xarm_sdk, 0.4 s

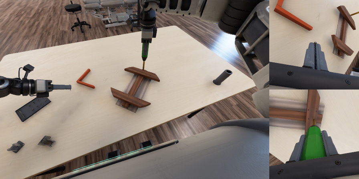R 558 -197 195, -1 0 -100, 95 -32 -1, 33. L 476 235 111, 29 -71 -64, -46 -69 56, 2. Base. Head -15 55. Camera 109 -18 505, 55 -15 -82, -26 -97 0
right.set_servo_cartesian([558.0, -197.5, 194.7, -179.7, 0.3, 71.2])
right.set_gripper_position(258)
left.set_servo_cartesian([476.4, 234.7, 111.2, 139.1, -32.1, -9.2])
left.set_gripper_position(13)
base.move(0.0, 0.0, 0.0)
head.move(-14.9, 55.0)

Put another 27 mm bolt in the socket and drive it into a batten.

right.set_servo_cartesian([558.0, -197.5, 188.7, -179.8, 0.2, 71.2])
right.set_gripper_position(3)
left.set_servo_cartesian([457.1, 158.4, 126.6, 131.9, -60.2, -16.3])
left.set_gripper_position(0)
base.move(-0.2, 0.0, 0.0)
head.move(-14.8, 55.0)
